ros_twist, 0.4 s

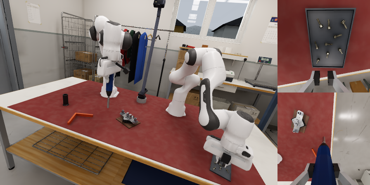R 616 -46 364, 0 0 -100, 100 0 0, 34. L 612 615 58, -1 -2 -100, 29 96 -2, 15. Camera 1262 304 576, -90 -25 -35, -31 94 13

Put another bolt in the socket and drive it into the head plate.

right_twist: {linear: {x: 0.000, y: 0.000, z: 0.000}, angular: {x: 0.00, y: 0.00, z: 0.00}}
right_gripper: {position: 0.024}
left_twist: {linear: {x: 0.007, y: 0.018, z: -0.002}, angular: {x: 0.04, y: 0.00, z: -0.07}}
left_gripper: {position: 0.015}
